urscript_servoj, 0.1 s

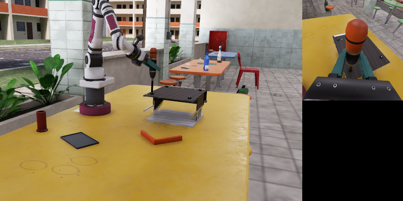R joints 39 13 124 36 89 19, 345 -13 1029, 43 75 -50, 87 -50 0, 34. Camera 773 -1317 1193, -31 92 -23, 94 33 3
servoj([0.6790, 0.2300, 2.1618, 0.6353, 1.5469, 0.3267])
rq_move(147)

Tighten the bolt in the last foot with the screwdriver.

servoj([0.6798, 0.2286, 2.1608, 0.6337, 1.5494, 0.3275])
rq_move(251)
